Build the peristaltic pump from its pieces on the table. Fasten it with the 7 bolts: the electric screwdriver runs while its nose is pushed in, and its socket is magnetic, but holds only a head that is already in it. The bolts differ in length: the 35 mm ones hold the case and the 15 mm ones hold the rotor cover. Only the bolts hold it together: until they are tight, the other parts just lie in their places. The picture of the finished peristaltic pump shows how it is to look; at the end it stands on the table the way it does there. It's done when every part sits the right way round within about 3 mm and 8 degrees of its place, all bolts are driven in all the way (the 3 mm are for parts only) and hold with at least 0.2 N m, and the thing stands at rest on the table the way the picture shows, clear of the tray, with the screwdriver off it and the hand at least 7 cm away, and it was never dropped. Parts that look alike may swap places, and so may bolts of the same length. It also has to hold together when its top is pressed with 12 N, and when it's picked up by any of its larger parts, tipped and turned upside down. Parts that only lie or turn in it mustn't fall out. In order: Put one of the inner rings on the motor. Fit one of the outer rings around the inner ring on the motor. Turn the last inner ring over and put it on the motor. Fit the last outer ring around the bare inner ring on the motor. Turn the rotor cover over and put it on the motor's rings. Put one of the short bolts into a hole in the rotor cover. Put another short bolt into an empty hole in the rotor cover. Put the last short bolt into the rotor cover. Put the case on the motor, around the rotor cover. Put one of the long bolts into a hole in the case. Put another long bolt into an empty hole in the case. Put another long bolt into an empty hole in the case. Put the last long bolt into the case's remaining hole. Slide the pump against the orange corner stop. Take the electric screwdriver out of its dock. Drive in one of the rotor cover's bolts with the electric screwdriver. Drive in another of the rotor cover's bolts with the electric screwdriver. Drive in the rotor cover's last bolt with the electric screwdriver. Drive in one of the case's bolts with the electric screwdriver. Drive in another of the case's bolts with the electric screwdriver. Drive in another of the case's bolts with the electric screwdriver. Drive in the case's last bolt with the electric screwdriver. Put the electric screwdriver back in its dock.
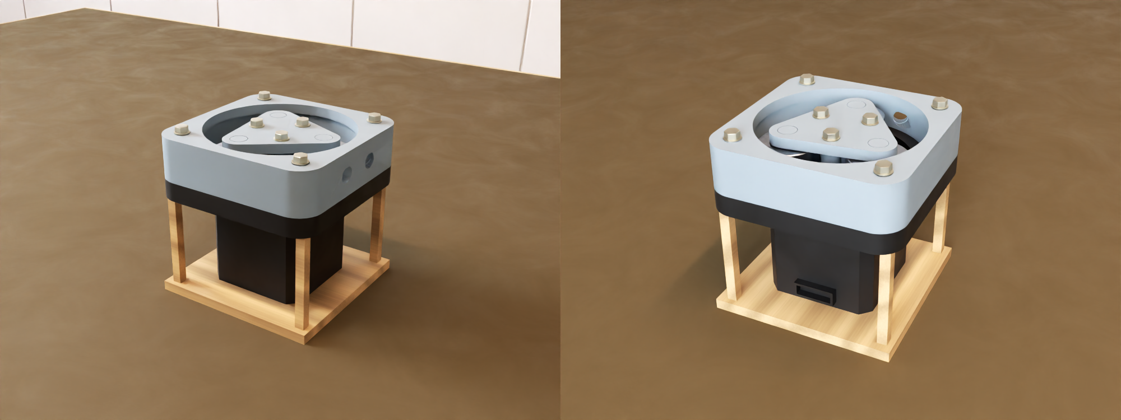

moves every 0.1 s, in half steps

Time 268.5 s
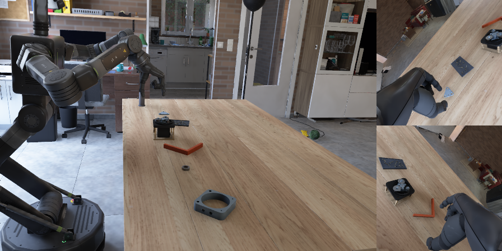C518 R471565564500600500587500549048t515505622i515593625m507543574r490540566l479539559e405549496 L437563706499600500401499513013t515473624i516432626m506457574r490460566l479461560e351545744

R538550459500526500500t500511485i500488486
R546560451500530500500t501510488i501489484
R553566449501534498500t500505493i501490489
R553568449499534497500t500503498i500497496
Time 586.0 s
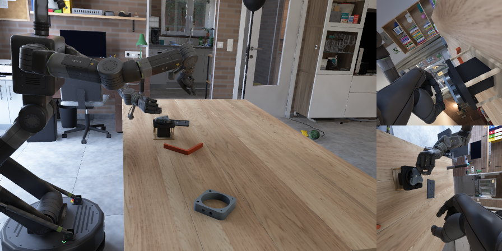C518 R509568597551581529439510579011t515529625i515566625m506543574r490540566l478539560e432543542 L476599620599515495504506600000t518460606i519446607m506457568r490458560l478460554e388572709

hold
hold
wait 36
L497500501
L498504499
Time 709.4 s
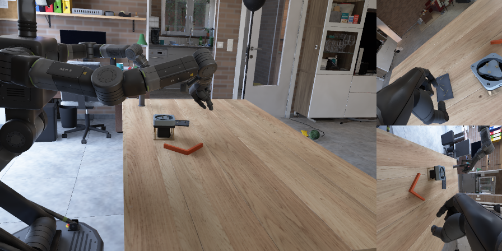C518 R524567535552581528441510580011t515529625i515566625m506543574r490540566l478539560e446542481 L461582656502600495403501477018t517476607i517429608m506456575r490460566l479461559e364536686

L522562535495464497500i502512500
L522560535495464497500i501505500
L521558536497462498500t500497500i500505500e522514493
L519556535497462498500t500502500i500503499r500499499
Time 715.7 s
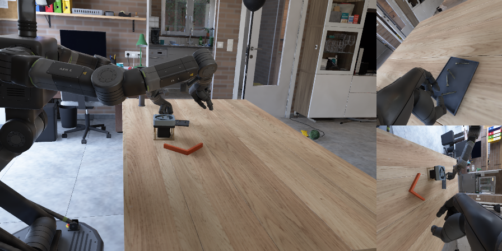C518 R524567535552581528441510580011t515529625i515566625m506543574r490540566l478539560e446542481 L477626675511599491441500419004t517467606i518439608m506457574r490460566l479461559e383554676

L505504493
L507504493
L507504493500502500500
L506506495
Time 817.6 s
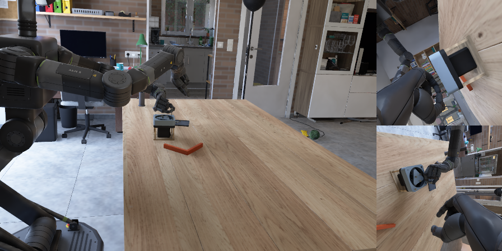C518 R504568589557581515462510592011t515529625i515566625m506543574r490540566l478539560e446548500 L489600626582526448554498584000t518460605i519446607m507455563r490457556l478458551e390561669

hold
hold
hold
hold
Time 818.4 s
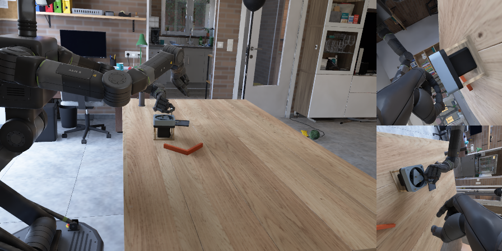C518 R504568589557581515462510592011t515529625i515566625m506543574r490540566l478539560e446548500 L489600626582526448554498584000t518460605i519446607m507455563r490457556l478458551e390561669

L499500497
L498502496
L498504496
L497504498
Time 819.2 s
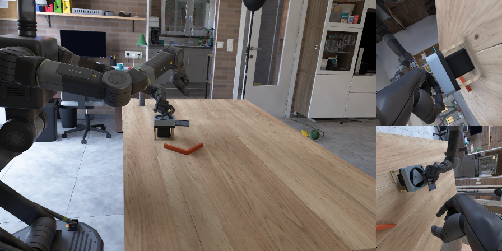C518 R504568589557581515462510592011t515529625i515566625m506543574r490540566l478539560e446548500 L489602626582526448554498584000t518460605i519446607m507455563r490457556l478458551e391562668

Lt501496498
hold
hold
hold
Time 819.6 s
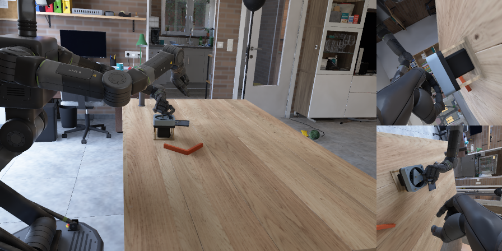C518 R504568589557581515462510592011t515529625i515566625m506543574r490540566l478539560e446548500 L489602626582526448554498584000t518460605i519446607m507455563r490457556l478458551e391562668

hold
hold
hold
hold
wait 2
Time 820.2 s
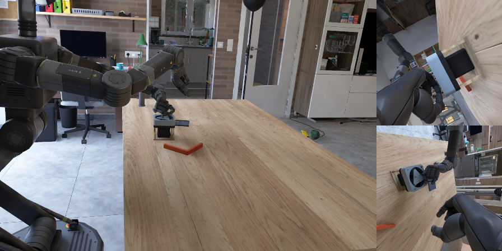C518 R504568589557581515462510592011t515529625i515566625m506543574r490540566l478539560e446548500 L489602626582526448554498584000t518460605i519446607m507455563r490457556l478458551e391562668

hold
hold
hold
hold
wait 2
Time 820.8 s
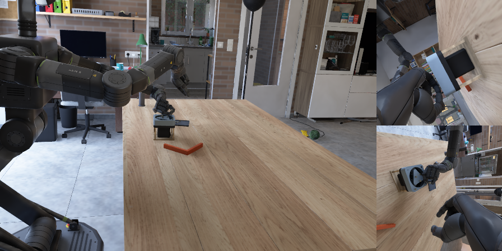C518 R504568589557581515462510592011t515529625i515566625m506543574r490540566l478539560e446548500 L489602626582526448554498584000t518460605i519446607m507455563r490457556l478458551e391562668

hold
hold
hold
hold
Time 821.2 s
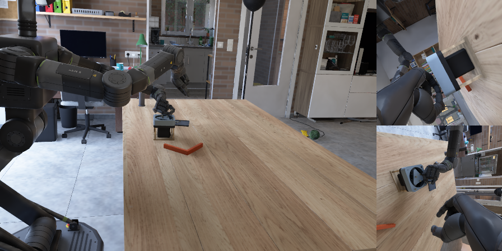C518 R504568589557581515462510592011t515529625i515566625m506543574r490540566l478539560e446548500 L489602626582526448554498584000t518460605i519446607m507455563r490457556l478458551e391562668

hold
Li501503499
hold
hold
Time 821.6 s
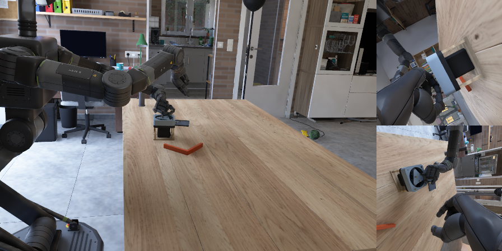C518 R504568589557581515462510592011t515529625i515566625m506543574r490540566l478539560e446548500 L489602626582526448554498584000t518460605i519447607m507455563r490457556l478458551e391562668

hold
hold
hold
hold
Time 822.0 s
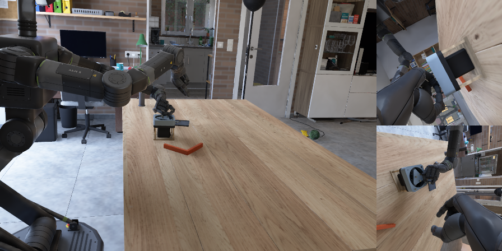C518 R504568589557581515462510592011t515529625i515566625m506543574r490540566l478539560e446548500 L489602626582526448554498584000t518460605i520447607m507455563r490457556l478458551e391562668

hold
hold
hold
hold
hold
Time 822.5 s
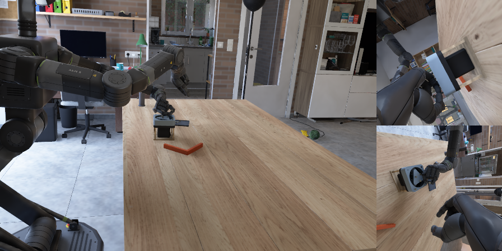C518 R504568589557581515462510592011t515529625i515566625m506543574r490540566l478539560e446548500 L489602626582526448554498584000t518460605i520447607m507455563r490457556l478458551e391562668

hold
hold
hold
hold
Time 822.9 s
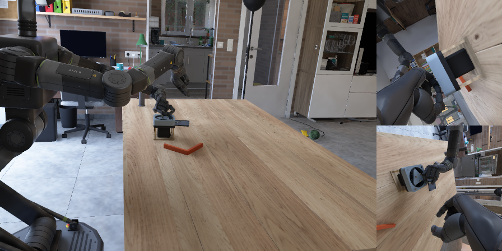C518 R504568589557581515462510592011t515529625i515566625m506543574r490540566l478539560e446548500 L489602626582526448554498584000t518460605i520447607m507455563r490457556l478458551e391562668

hold
hold
hold
hold
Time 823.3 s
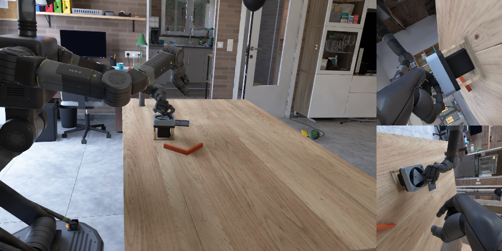C518 R504568589557581515462510592011t515529625i515566625m506543574r490540566l478539560e446548500 L489602626582526448554498584000t518460605i520447607m507455563r490457556l478458551e391562668

hold
hold
hold
hold
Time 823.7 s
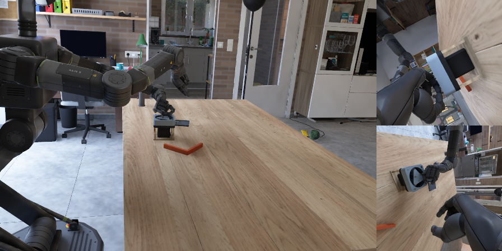C518 R504568589557581515462510592011t515529625i515566625m506543574r490540566l478539560e446548500 L489602626582526448554498584000t518460605i520447607m507455563r490457556l478458551e391562668

hold
hold
Lt501496498
hold
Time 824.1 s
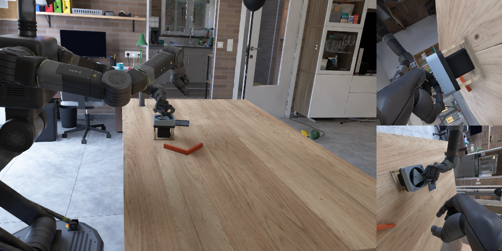C518 R504568589557581515462510592011t515529625i515566625m506543574r490540566l478539560e446548500 L489602626582526448554498584000t518460605i520447607m507455563r490457556l478458551e391562668

hold
Lt501495497i500504498
hold
hold
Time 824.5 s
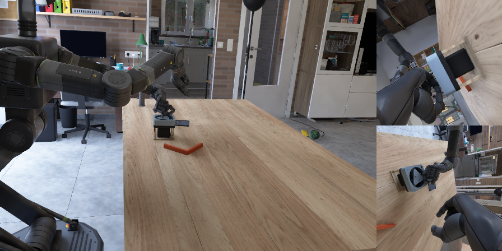C518 R504568589557581515462510592011t515529625i515566625m506543574r490540566l478539560e446548500 L489602626582526448554498584000t518460605i519447607m507455563r490457556l478458551e391562668

hold
hold
hold
hold
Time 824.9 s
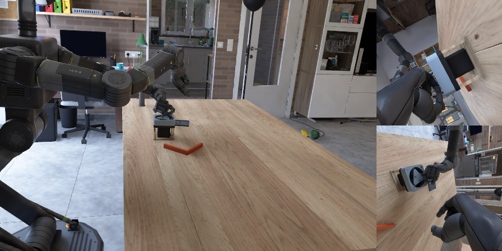C518 R504568589557581515462510592011t515529625i515566625m506543574r490540566l478539560e446548500 L489602626582526448554498584000t518460605i519447607m507455563r490457556l478458551e391562668

hold
hold
hold
hold
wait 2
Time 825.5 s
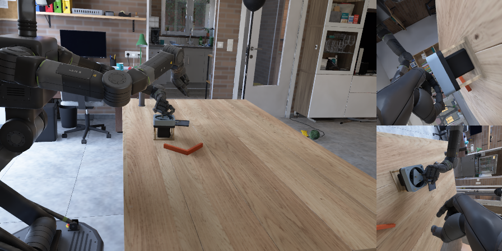C518 R504568589557581515462510592011t515529625i515566625m506543574r490540566l478539560e446548500 L489602626582526448554498584000t518460605i519447607m507455563r490457556l478458551e391562668

hold
hold
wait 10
Lt501496498i501503499
Lt500499499i500501499
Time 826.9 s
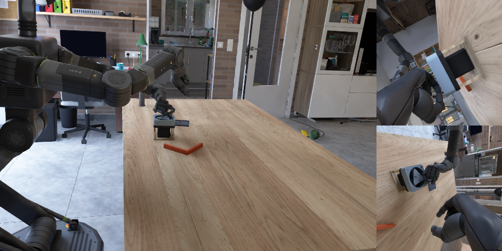C518 R504568589557581515462510592011t515529625i515566625m506543574r490540566l478539560e446548500 L489602626582526448554498584000t518460606i519447607m507455563r490457556l478458551e391562668

Lt500501500i500499500
hold
Lt500502500i500498500
Lt500504500i499496500m500500501r500500501l500500501
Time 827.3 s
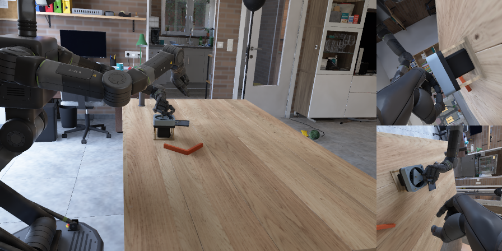C518 R504568589557581515462510592011t515529625i515566625m506543574r490540566l478539560e446548500 L489602626582526448554498584000t518461606i519445607m507455563r490457556l478458551e391562668

Lt500507500i499493500m500501505r500502504l500502503
Lt500506501m500500506r500501505l501502505
Lm500500506r500501505l501502506
Lm500500505r500501506
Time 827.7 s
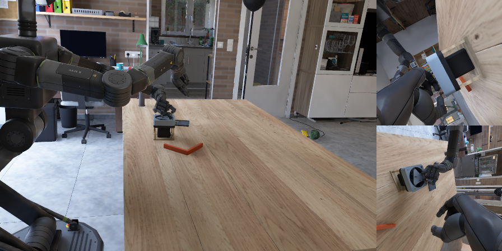C518 R504568589557581515462510592011t515529625i515566625m506543574r490540566l478539560e446548500 L489602626582526448554498584005t518467606i518439607m507455568r490459560l479460555e391562668

Lm500500502r500501505l500501503
Lm500500502
Lm500500502
L498498499r500500501
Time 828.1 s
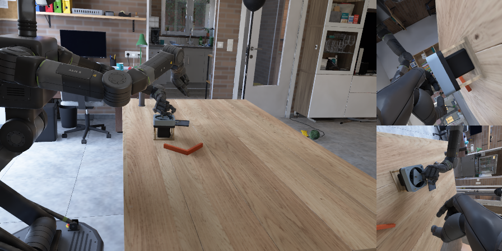C518 R504568589557581515462510592011t515529625i515566625m506543574r490540566l478539560e446548500 L489602626582526448554498584006t518468606i518438607m507455573r490460565l479461559e391562668

L497498501
L494494501m500501501
L491490503
L488482504
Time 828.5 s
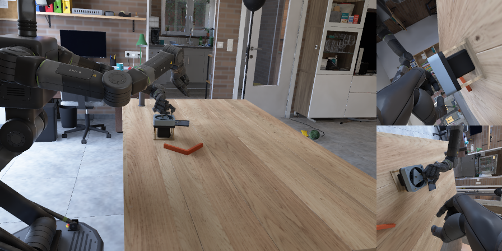C518 R504568589557581515462510592011t515529625i515566625m506543574r490540566l478539560e446548500 L488601627582526449554498584006t518468607i518438607m507456574r490460566l479461559e390562669

L487474505
L488460504497496498500
L488450504494490498500e473478525
L492440502490484498500
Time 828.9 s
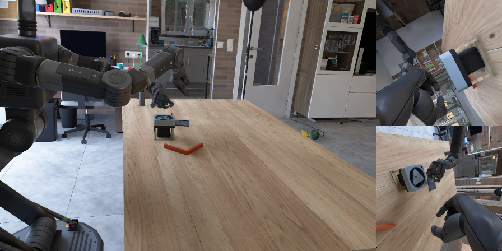C518 R504568589557581515462510592011t515529625i515566625m506543574r490540566l478539560e446548500 L486593628584524452550500587006t518468607i518438607m507456574r490460566l479461559e385559673

L496430502488480496500
L498428503483476496500
L499424504481472496500
L498426506478470497500
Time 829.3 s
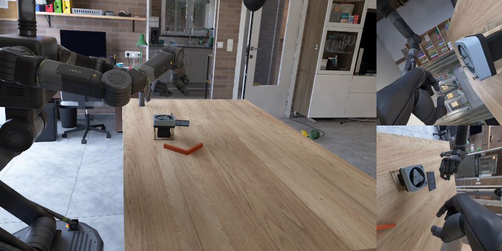C518 R504568589557581515462510592011t515529625i515566625m506543574r490540566l478539560e446548500 L486580630591518464535508593006t518468607i518438607m507456574r490460566l479461559e376556679

L497426508478468497500
L498430510478468500500
L498430513478470500500
L497436518477470501500
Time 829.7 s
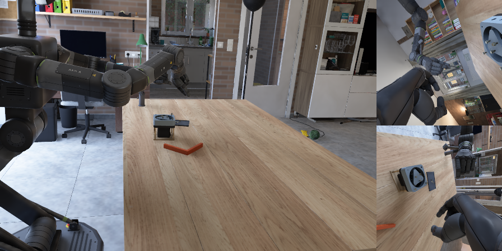C518 R504568589557581515462510592011t515529625i515566625m506543574r490540566l478539560e446548500 L486564634598514485511525596006t518468607i518438607m507456574r490460566l479461559e368554682

L497438522476470503500
L495442525475470505500
L492444526475472505500
L492452526475472507500
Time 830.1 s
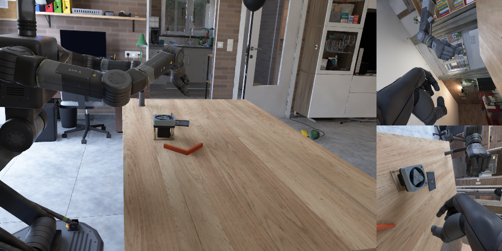C518 R504568589557581515462510592011t515529625i515566625m506543574r490540566l478539560e446548500 L485553641598517503490542590006t518468607i518438607m507456574r490460566l479461559e362554684

L490454525474474509500
L490460525473474511500
L488464524473474511500
L487468523474476513500
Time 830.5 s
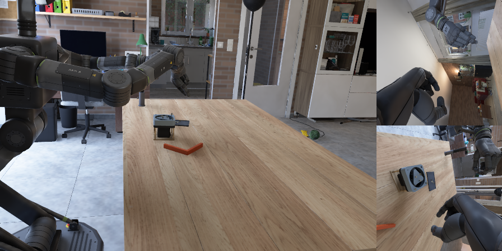C518 R504568589557581515462510592011t515529625i515566625m506543574r490540566l478539560e446548500 L483546647595528517470556577006t518468607i518438607m507456574r490460566l479461559e359554685

L487474523473478515500
L486478520474478516500
L486484517473478518500
L485488514475480519500
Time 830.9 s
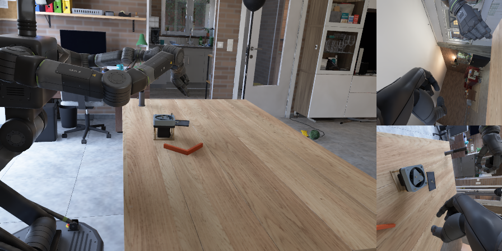C518 R504568589557581515462510592011t515529625i515566625m506543574r490540566l478539560e446548500 L481543652587544524451564559006t518468607i518438607m507456574r490460566l479461559e357553686

L484494513474482521500e499492502
L482498509475482522500
L481502504476484525500
L482506502476486525500
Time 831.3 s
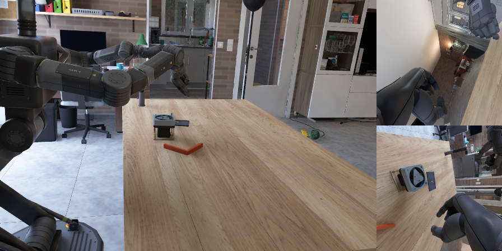C518 R504568589557581515462510592011t515529625i515566625m506543574r490540566l478539560e446548500 L477545654575562524434563541006t518468607i518438607m507456574r490460566l479461559e357551686

L481510499476488527500
L477514494478488528500
L475514490478490528500
L475516487478490531500
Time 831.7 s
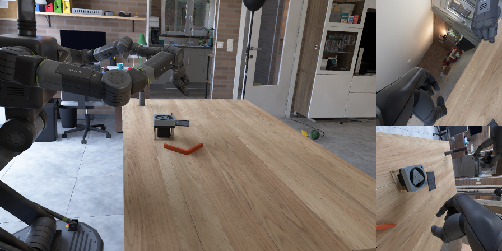C518 R504568589557581515462510592011t515529625i515566625m506543574r490540566l478539560e446548500 L471549653558579518419554525006t518468607i518438607m507456574r490460566l479461559e358548686

L473518486480492532500
L473520483482494534500
L472522481482496534500
L470522479485498536500
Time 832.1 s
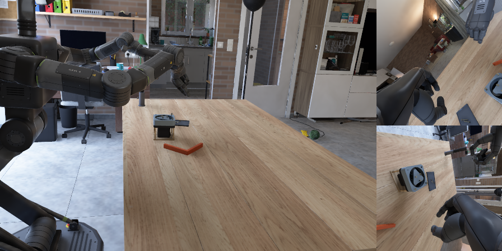C518 R504568589557581515462510592011t515529625i515566625m506543574r490540566l478539560e446548500 L466554650539591510409538517006t518468607i518438607m507456574r490460566l479461559e361547686

L469522481488500535500
L469524481489500536500
L471524482491500535500
L474520485493502531500
